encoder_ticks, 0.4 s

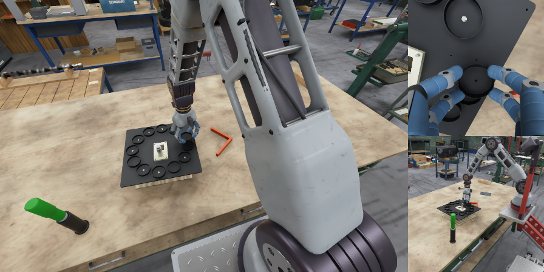R joints -9 42 111 0 28 80, 765 81 119, 0 0 -100, 31 -95 0, 32, tips 19 -25 146, 18 23 146, -18 26 146, -18 -24 146. Torso joints 475. Base. Head -18 48. Camera 254 166 684, 64 -21 -74, -31 -95 0
1947,2522,3307,2052,2361,2962,32,19,-25,146,18,23,146,-18,26,146,-18,-24,146,475,0,0,2048,1843,2594

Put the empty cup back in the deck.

1947,2527,3297,2052,2366,2963,17,19,-16,143,19,15,143,-18,15,143,-18,-15,143,475,0,0,2048,1845,2594
